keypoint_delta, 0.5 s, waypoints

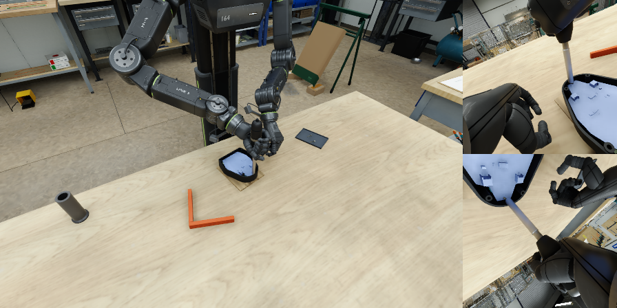R 85 457 452, 32 16 -93, 85 39 36, 0, tips 32 55 85, 16 29 61, 4 28 62, -7 24 60, -19 27 57. L 114 573 591, -28 94 -19, -55 0 83, 5, tips 14 -27 91, 15 -51 92, 6 -37 62, -9 -34 56, -18 -33 50. Base. Camera 617, -1 70 72, 100 1 0

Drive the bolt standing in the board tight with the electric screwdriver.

R522500502423500492425500480t497506496i500510484m500507481r499511478l500505480 L500500500503500496498500503t500499500i500501500m500500500r500500500l500500499 B500500500
